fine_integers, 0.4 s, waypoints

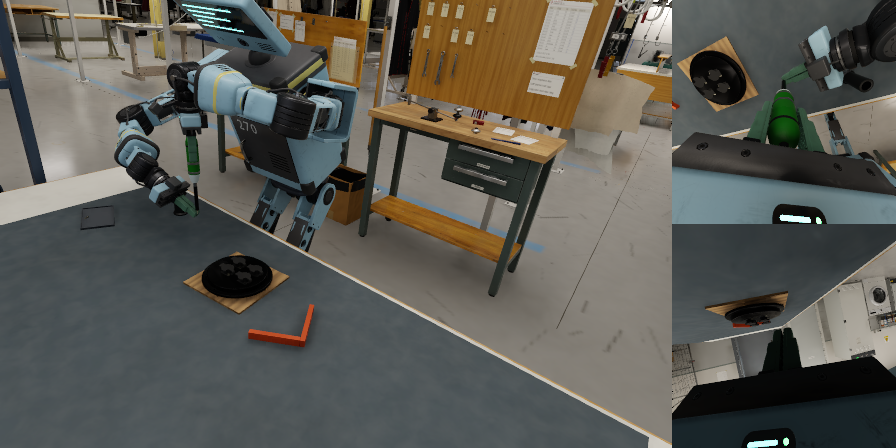R 441 75 870, -21 85 -48, -97 -24 1, 2. L 442 85 1052, -1 0 -100, -52 -86 0, 33. Base. Camera 1126 1044 1466, -74 -49 -47, -59 80 10
44120,7463,86986,-17789,14013,10659,161,44150,8496,105217,-30244,8406,124,3259,0,0,0

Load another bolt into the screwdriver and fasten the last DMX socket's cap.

44141,7411,87118,-17811,14037,10635,0,44159,8466,105339,-30231,8395,97,0,0,22,0
